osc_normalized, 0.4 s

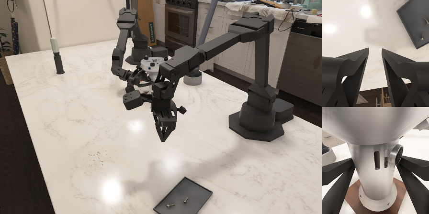R 264 35 84, -63 77 -13, 78 63 -1, 61. L 508 474 128, 7 -6 -100, 41 91 -2, 21. Camera 831 974 565, -47 -73 -49, -84 54 0

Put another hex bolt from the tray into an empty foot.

[0.000, 0.000, 0.000, 0.000, 0.000, 0.000, -0.71, 0.217, 0.464, -0.224, 0.063, 0.088, 0.234, 0.48]
